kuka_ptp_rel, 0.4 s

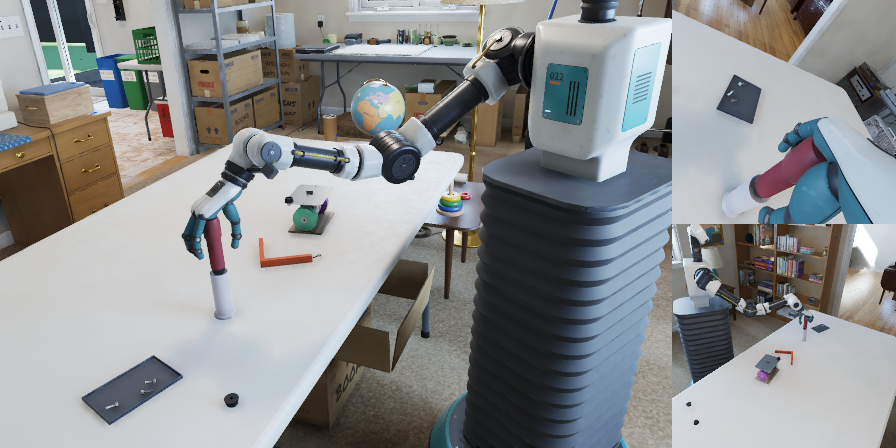R joints 49 17 61 19 -68 -8, 676 -368 165, 8 4 -100, 100 -1 8, 64, tips 15 7 124, 24 86 125, 6 87 125, -10 40 66, -22 39 59. Torso joints 357. Base. Camera 1051 597 682, -52 -74 -43, -81 59 -4

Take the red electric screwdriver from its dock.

PTP_REL {A1 -0.01, A2 0.09, A3 0.91, A4 -0.03, A5 -0.84, A6 0.28}
GRIP(63.9)
